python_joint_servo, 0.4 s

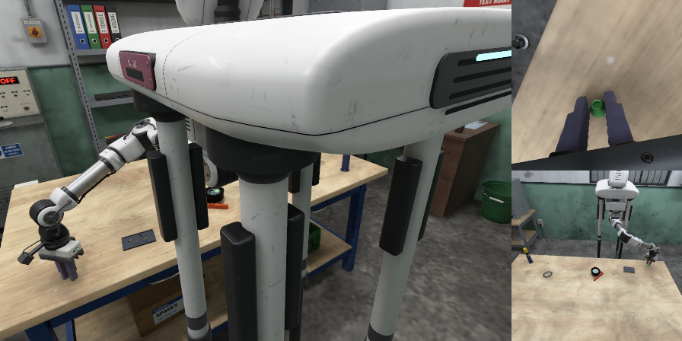R joints -7 92 -114 100 -92 66 -27, 529 403 27, -1 1 -100, 72 69 0, 18. Torso joints 675. Base. Camera -355 295 678, 76 -50 -42, -56 -83 -2
arm.servo_j([-0.120, 1.608, -1.982, 1.747, -1.600, 1.146, -0.472])
arm.gripper.move(0.018)
torso.move(0.675)
base.move(0.000, 0.000, 0.000)

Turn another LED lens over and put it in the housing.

arm.servo_j([-0.324, 1.658, -2.069, 1.666, -1.629, 1.335, -0.340])
arm.gripper.move(0.015)
